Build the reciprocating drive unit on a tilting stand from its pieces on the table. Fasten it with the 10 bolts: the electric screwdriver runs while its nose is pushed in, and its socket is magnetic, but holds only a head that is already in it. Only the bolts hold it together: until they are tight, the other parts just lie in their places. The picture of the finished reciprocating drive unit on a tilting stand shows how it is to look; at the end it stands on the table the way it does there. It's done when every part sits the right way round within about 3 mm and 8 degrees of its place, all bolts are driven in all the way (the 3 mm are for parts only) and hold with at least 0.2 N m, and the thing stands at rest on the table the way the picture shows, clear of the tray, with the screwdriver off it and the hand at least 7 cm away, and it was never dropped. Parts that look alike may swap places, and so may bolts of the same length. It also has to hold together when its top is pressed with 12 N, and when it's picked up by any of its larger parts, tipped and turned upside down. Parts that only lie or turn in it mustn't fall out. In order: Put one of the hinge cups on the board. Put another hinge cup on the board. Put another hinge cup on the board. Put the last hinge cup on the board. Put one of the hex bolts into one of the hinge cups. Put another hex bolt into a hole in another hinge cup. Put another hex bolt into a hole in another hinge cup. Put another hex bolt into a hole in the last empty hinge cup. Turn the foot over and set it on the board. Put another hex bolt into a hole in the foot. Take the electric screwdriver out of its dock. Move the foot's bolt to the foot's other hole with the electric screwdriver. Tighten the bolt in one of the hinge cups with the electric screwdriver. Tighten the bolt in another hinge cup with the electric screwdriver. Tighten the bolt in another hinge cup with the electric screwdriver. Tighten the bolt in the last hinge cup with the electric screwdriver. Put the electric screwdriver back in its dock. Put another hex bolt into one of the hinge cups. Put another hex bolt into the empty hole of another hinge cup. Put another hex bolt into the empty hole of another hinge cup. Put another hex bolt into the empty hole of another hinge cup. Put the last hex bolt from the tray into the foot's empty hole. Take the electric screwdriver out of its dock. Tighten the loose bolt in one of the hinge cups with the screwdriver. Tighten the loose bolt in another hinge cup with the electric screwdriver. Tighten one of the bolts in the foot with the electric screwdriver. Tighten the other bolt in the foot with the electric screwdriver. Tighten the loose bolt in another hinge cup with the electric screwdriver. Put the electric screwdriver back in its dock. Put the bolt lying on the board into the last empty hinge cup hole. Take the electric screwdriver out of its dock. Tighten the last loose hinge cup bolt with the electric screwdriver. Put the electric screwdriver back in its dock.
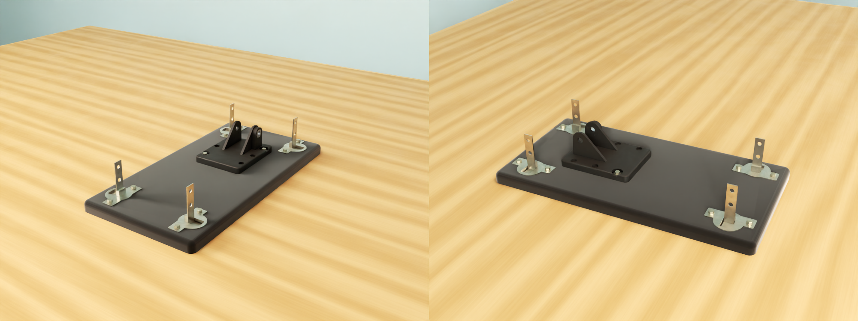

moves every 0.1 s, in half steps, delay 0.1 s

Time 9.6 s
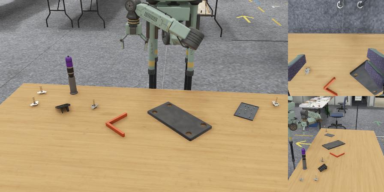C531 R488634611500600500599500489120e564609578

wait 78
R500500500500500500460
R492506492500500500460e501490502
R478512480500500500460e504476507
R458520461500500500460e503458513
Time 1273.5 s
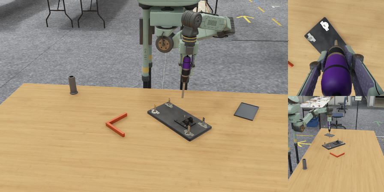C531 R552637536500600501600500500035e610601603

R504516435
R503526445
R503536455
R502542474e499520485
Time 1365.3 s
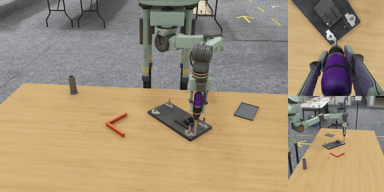C531 R559656489501600500600499499035e589612572

hold
hold
hold
hold
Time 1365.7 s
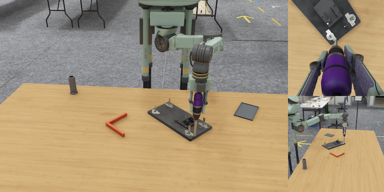C531 R559656489501600500600499499035e589612572

hold
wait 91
R500496498
R501496496
R499496494
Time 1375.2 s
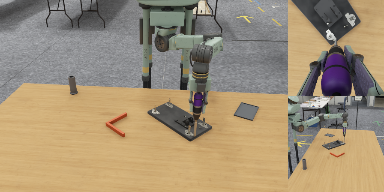C531 R559656488501600501600499499035e589612572

R496498493
R492498492
R489498495
R486498499
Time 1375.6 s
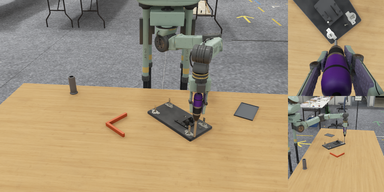C531 R558656487501600501600499499035e587612570

R487498501
R487496503e498492501
R490496506
R494494509
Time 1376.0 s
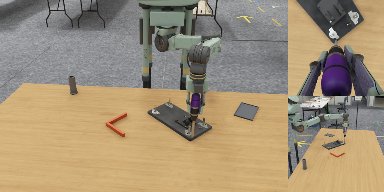C531 R555656488501600500600499499035e586611570

hold
R499496504
hold
R500498502
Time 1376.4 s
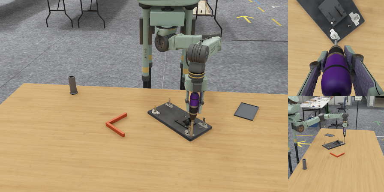C531 R554656489501600500600499499035e587611571

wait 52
R500498502
hold
R501498502
hold
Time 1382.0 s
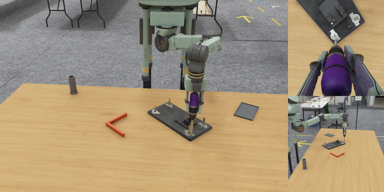C531 R555656489501600500600499499035e587611571

R501498502
R501498502
hold
R501496502
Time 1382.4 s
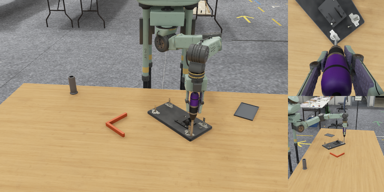C531 R555656489501600500600499499035e588611571

R501496502
R501496502
hold
R502498500
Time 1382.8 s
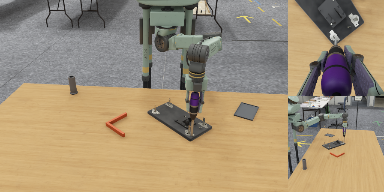C531 R555656489501600500600499499035e588611572

hold
hold
hold
hold
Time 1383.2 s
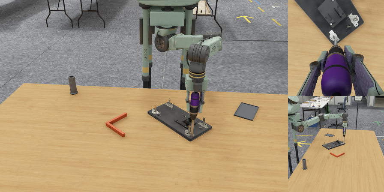C531 R555656489501600501600499499035e588611572

hold
hold
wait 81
R502498500
R503498497
